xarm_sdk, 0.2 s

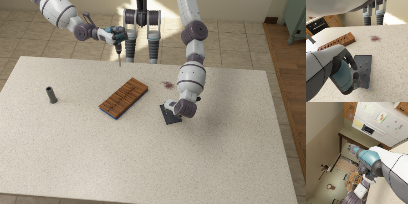R 575 21 512, -38 92 12, 92 38 -3, 0, tips 87 116 98, 32 48 84, 7 45 75. L 716 267 48, -16 14 -98, 63 78 1, 1, tips 24 -43 133, 27 -74 135, 9 -54 92. Base. Camera 1721 210 1376, -63 -4 -77, -8 100 1
right.set_servo_cartesian([574.8, 21.4, 512.4, -12.2, -83.1, -55.3])
right.set_gripper_position(0)
right.move_thumb(87.0, 116.0, 98.2)
right.move_index(31.8, 47.7, 84.2)
right.move_middle(6.7, 44.9, 74.7)
left.set_servo_cartesian([716.2, 266.8, 47.9, 179.6, -12.2, 141.1])
left.set_gripper_position(5)
left.move_thumb(24.1, -42.9, 133.3)
left.move_index(27.0, -73.6, 135.3)
left.move_middle(8.8, -54.4, 92.5)
base.move(0.0, 0.0, 0.0)

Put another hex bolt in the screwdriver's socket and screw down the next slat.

right.set_servo_cartesian([574.2, 21.3, 513.0, -12.4, -83.5, -55.0])
right.move_thumb(83.4, 118.2, 98.3)
right.move_index(32.3, 48.8, 80.2)
right.move_middle(6.8, 47.2, 71.0)
left.set_servo_cartesian([716.0, 268.8, 31.0, 179.9, -12.5, 142.0])
left.move_thumb(24.2, -43.7, 133.3)
left.move_index(26.8, -73.7, 135.9)
left.move_middle(8.8, -54.4, 92.6)
base.move(0.1, -0.2, 0.0)
